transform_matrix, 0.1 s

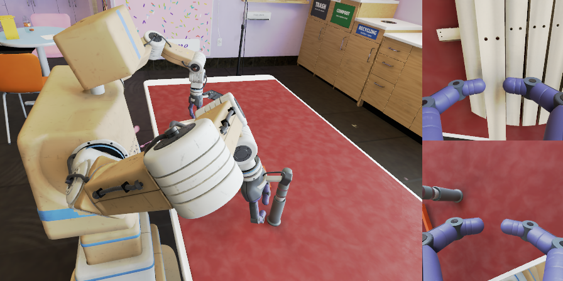R 402 -291 236, 42 0 -91, -55 -80 -25, 18, tips 0 -18 130, 0 17 131. L 409 487 51, -2 -1 -100, 25 -97 0, 18, tips 0 19 130, 0 -15 131. Base. Camera 112 -711 758, 26 79 -56, 96 -27 6
right matrix: 0.725 -0.549 0.416 0.402 -0.603 -0.798 -0.001 -0.291 0.332 -0.250 -0.909 0.236; gripper: 0.018; thumb: 0.000 -0.018 0.130; index: 0.000 0.017 0.131
left matrix: 0.967 0.254 -0.018 0.409 0.254 -0.967 -0.010 0.487 -0.020 0.005 -1.000 0.051; gripper: 0.018; thumb: 0.000 0.019 0.130; index: 0.000 -0.015 0.131
base: 0.000 0.000 0.000

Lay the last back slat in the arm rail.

right matrix: 0.725 -0.548 0.416 0.402 -0.603 -0.798 0.000 -0.291 0.332 -0.251 -0.909 0.237; index: 0.000 0.016 0.131
left matrix: 0.968 0.251 -0.014 0.409 0.251 -0.968 -0.008 0.487 -0.015 0.005 -1.000 0.041; gripper: 0.003; thumb: 0.000 0.011 0.125; index: 0.000 -0.003 0.124
